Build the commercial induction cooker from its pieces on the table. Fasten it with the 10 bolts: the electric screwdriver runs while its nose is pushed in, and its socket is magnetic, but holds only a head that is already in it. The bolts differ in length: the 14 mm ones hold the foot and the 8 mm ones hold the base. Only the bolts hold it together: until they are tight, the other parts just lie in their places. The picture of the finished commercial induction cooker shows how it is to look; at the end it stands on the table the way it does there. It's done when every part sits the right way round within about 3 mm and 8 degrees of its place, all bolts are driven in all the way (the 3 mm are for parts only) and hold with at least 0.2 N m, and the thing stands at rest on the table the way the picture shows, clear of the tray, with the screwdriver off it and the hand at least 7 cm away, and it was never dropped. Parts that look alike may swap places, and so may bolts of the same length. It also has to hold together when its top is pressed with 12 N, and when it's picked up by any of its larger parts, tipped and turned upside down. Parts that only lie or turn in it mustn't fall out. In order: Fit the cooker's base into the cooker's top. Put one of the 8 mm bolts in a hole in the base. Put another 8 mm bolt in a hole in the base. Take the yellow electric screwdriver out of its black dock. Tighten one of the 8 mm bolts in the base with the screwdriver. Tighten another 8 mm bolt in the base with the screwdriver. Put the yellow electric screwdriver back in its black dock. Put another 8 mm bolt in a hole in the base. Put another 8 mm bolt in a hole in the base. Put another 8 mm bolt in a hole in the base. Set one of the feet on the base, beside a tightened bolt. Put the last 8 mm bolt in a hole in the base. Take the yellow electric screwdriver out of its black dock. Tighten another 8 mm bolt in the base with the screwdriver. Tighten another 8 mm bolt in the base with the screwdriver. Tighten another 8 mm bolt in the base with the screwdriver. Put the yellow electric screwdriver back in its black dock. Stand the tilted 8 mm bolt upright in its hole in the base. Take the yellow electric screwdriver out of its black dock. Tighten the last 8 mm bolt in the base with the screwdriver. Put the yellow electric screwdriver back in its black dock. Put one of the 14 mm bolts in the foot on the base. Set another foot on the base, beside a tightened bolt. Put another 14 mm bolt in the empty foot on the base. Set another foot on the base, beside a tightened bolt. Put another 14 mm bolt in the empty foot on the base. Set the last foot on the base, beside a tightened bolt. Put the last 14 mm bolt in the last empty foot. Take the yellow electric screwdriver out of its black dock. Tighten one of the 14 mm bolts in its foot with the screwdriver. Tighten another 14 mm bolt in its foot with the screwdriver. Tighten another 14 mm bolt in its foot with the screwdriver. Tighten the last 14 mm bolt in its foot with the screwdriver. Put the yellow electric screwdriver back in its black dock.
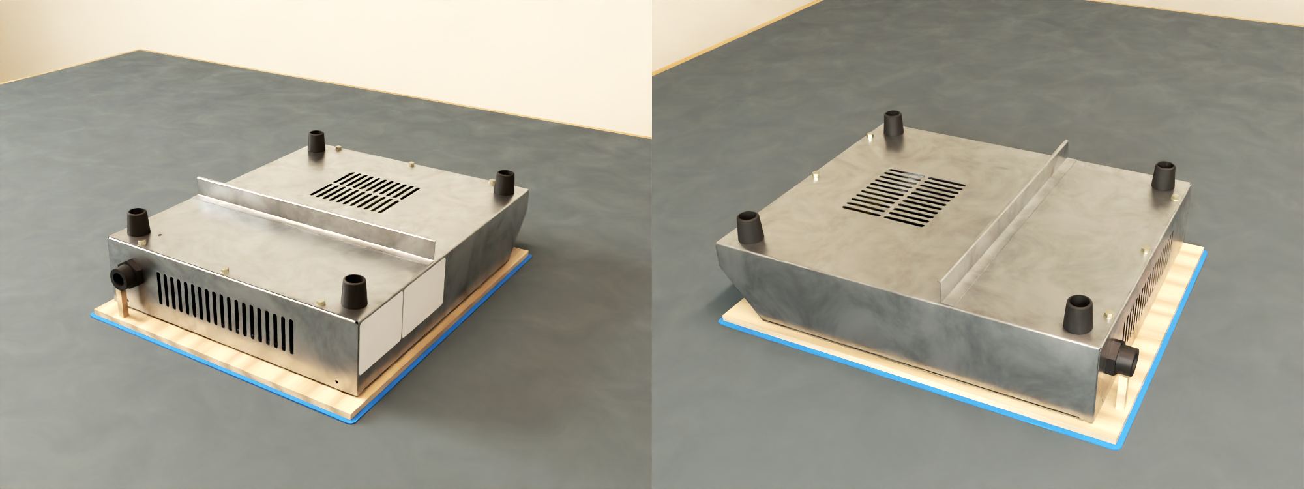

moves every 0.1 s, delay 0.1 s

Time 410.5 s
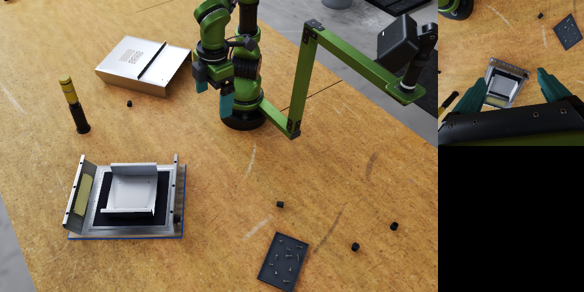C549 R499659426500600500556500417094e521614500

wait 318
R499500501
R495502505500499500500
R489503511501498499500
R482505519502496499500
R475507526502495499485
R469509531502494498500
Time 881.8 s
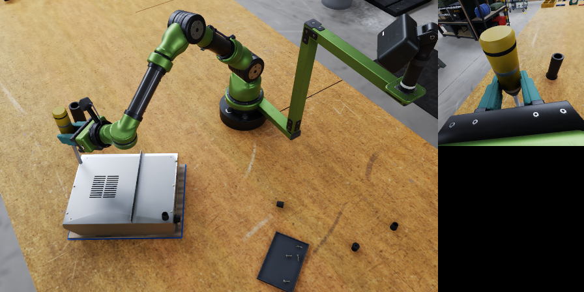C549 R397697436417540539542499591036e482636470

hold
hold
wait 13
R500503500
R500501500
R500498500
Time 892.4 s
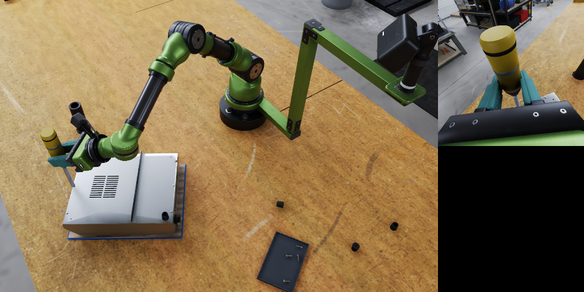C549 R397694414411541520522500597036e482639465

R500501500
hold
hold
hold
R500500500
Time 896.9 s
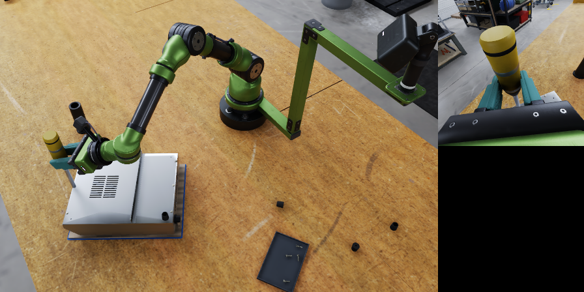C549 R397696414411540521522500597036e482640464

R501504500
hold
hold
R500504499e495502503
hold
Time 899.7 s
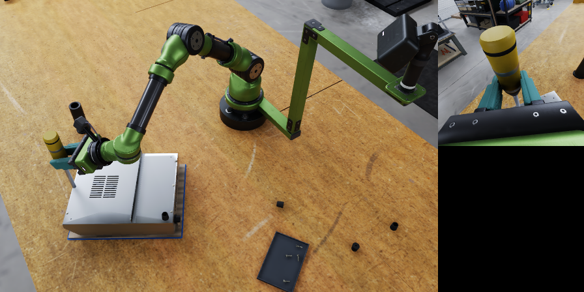C549 R397697414411540521522500597036e481640464

hold
hold
hold
hold
hold
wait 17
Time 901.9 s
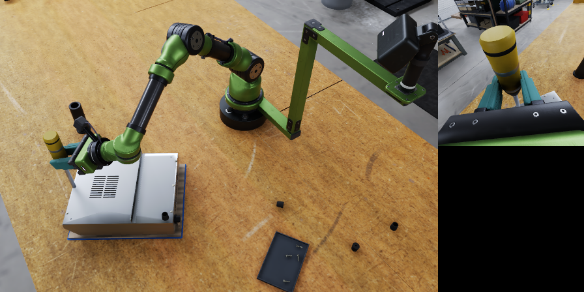C549 R397697414411540521522500597036e481640464

hold
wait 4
R500501500
R500498500
R499493500
R499489500
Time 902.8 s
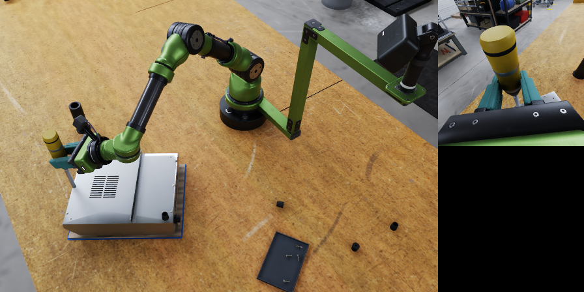C549 R397696414411540520522500598036e482640465

R499483502
R499484505
R498488510500501500500
R496490516500502500500
R494489525500503500500
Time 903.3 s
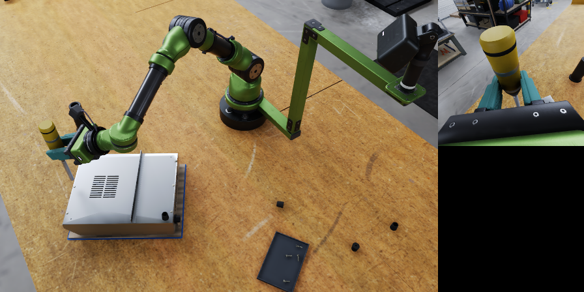C549 R396689417411542521523500597036e483637467

R493488534500504500500
R492488541499505500500
R492488546499506500500
R491487549500507500500
R491487550500507500500
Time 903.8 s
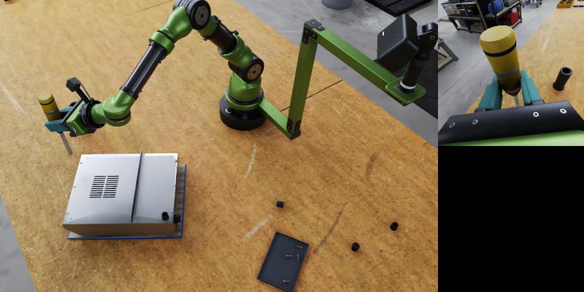C549 R391683441414542529533501594036e486628479

R491488552500507500500
R491490552500507500500e505490523
R491493553501507500500
R491496551501506501500
R491498549500506501500
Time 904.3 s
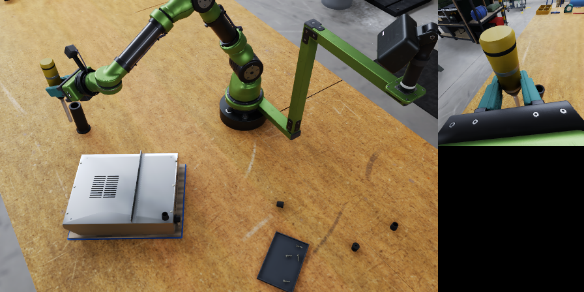C549 R386678469418542540544500590036e489624490

R492501545500506501500
R494505537501505500500
R496511527501504500500
R498516517
R499521509
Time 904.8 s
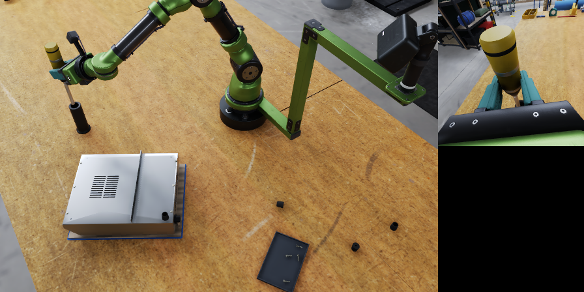C549 R383682486422541546551500586036e489623494

R500526504
R500529500
R500530499
R500529499
R500528500e484511497
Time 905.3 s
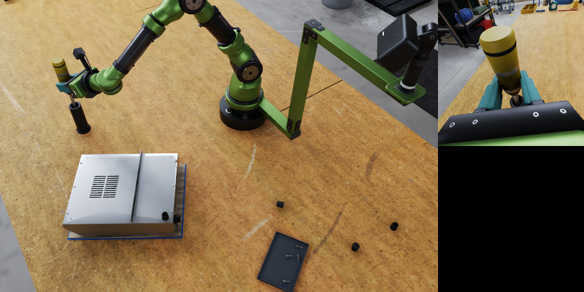C549 R383697488422541547551500586036e483627492

R500526500
R500522500
R500517499
R500513500
R500508501
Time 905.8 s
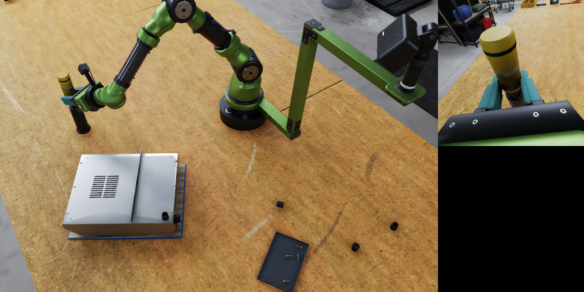C549 R383710487422541546551500586036e475632490

R500504500
R500502500
hold
hold
hold
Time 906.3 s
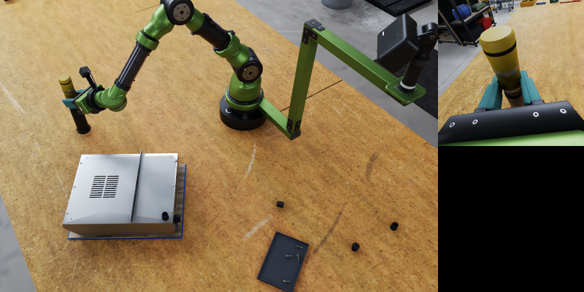C549 R383711488422541547551500586036e475633489

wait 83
R500500500500500500526
hold
hold
hold
R500501500
hold
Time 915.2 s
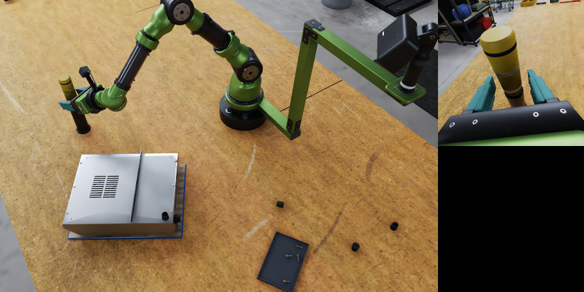C549 R383711488422541547551500586062e475633489

hold
R502499499
R505498497
R511495493
R516492490
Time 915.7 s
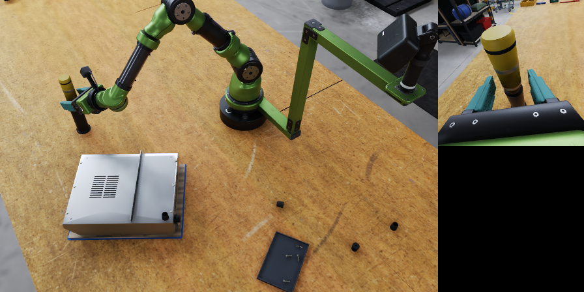C549 R384711487422541547551500586062e475633489

R519491488
R520492488
R521494486501499500500
R521497483501497500483
R525498480500496501500
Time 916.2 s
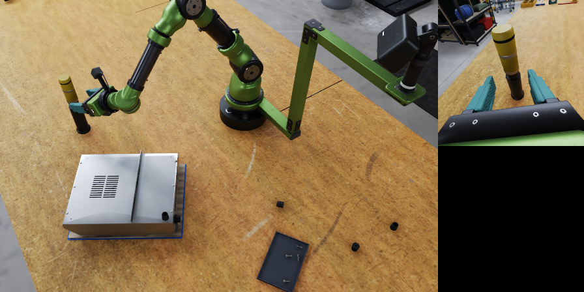C549 R396707479421541545549499587062e484627487

R530500477501495501466
R536501474501494502500
R542502472501494503460e514495493
R544502471502493503471
R543502471502493504500
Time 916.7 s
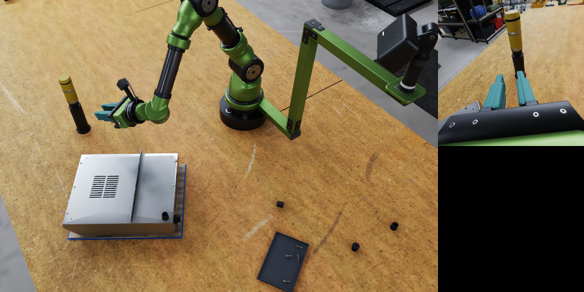C549 R417707465414536536539500592010e492624483

R544503472502492504500
R544504473502492505500
R544506473501492505500
R545508474501492505500
R545509475502492506500
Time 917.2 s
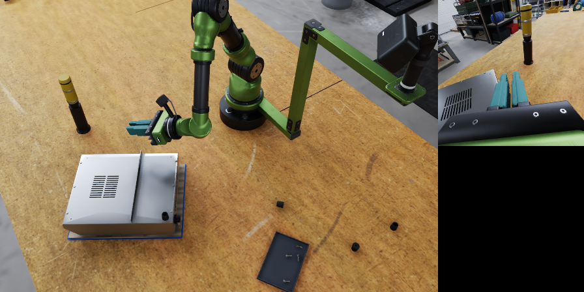C549 R439709451407528524525500597010e497625476

R545511475502491506500e507514469
R543511478501491506500
R540510481501492506500
R534510485501493505500
R528511488500494503500
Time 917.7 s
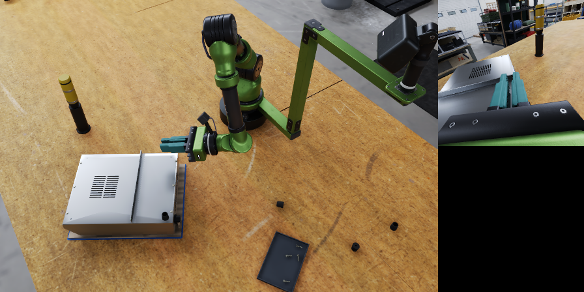C549 R462715440402517509510500600010e503632460

R518512492500496502500
R509512495
R503510498
R501507499
R500504500
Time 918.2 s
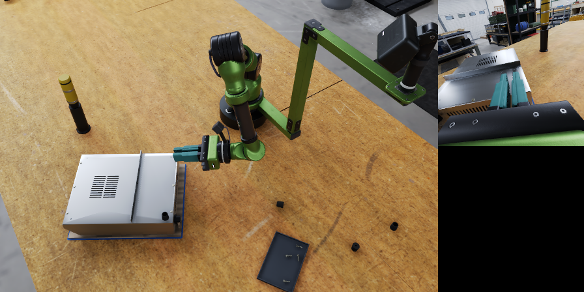C549 R469721437401514505505500600010e508639450

R500502500
hold
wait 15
R500503500
R500505500
R500507500
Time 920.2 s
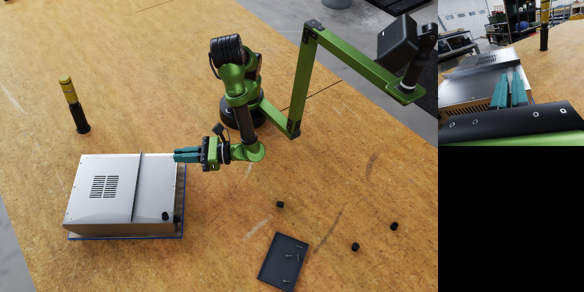C549 R469722437401514505505500600010e507640449

R500508501
R500506501
R500503500
hold
hold
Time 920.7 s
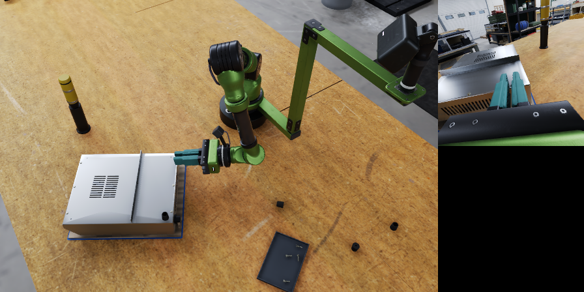C549 R469725437401514505505500600010e507642447

R500501500
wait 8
R500500500500500500490
hold
hold
hold
hold
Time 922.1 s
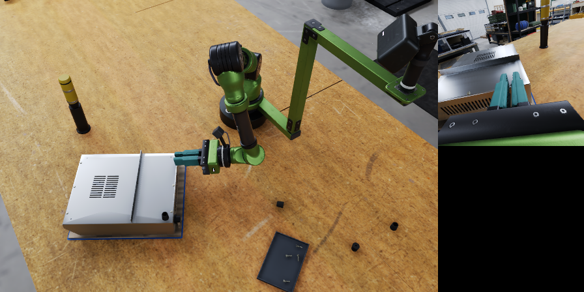C549 R469725437401514505505500600010e507643447

hold
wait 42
R501499500
R502498500
R502497501
R501496501
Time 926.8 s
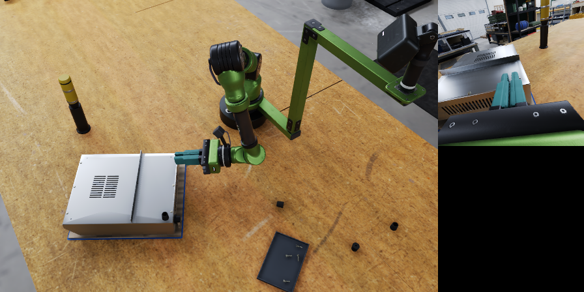C549 R470725437401514505505500600006e507642447

R501494500
R501493500e498495506
R501493500499500499500
R500494500497501497500
R499495500496503494500
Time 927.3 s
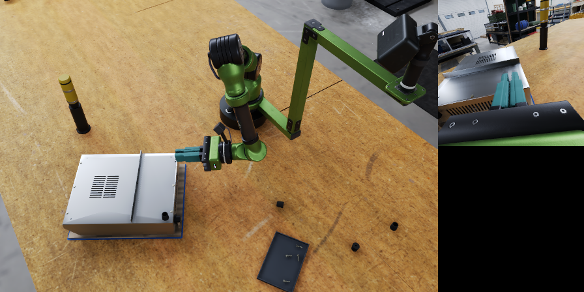C549 R470721437402517505505502600006e507638451

R499497500494504490500
R500498500492505488500
R501498501492506486500
R501499501491508484500
R501500501490509483500
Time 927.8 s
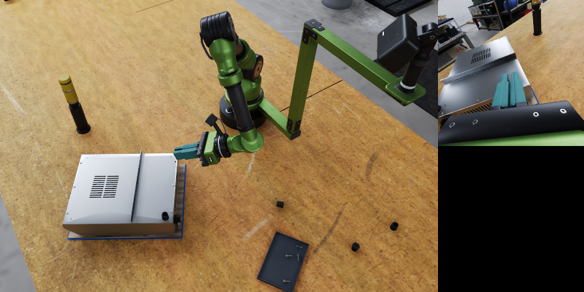C549 R470720437408537510516511598006e502632461

R502500501490510482500
R503500501489511481500e491487532
R504500501489512481500
R504501501490512482500
R504501500491512482500
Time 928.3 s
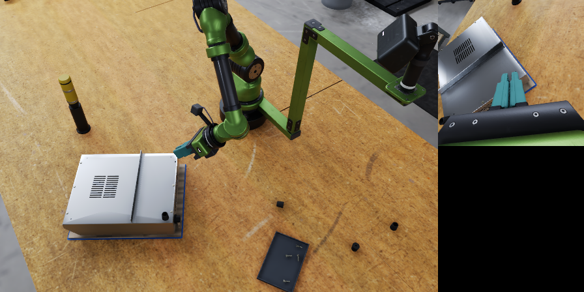C549 R472720438429569517541520589006e497624477

R504501500492512482500
R504501500492512483500
R503501500493512484500
R503501500494512485500
R504500499494512485500
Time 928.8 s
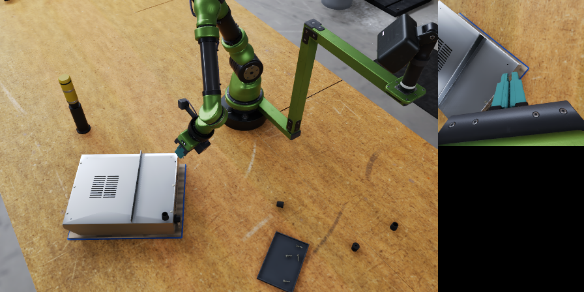C549 R474720438459589518565515574006e495621488

R504500499494511486500e488503512
R504500499495511487500
R503500499496510488500
R502499500497507491500
R501500500498505494500
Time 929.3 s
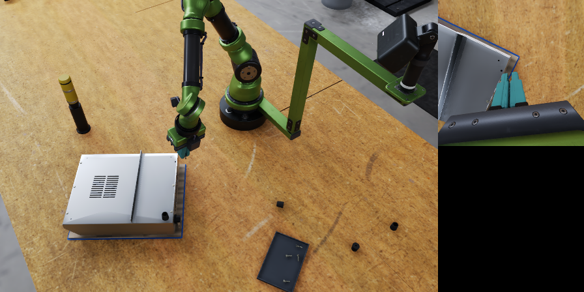C549 R476720437487598515582502558006e489623495

R501500500499503497500
R500500500500501499500
hold
hold
hold
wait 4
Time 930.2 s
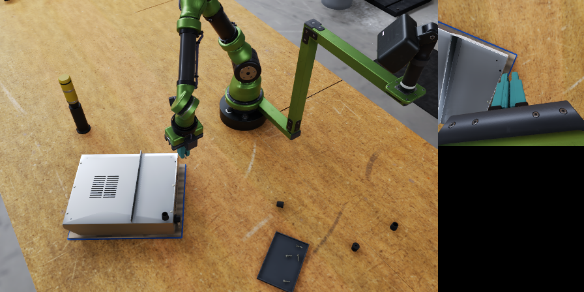C549 R476720437490598515583500555006e488623495

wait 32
R499500500502500501500
R497500500505500502500
R494500501510500504500
R491500502515500507500
R489499502518500509500
R488499502519500509500
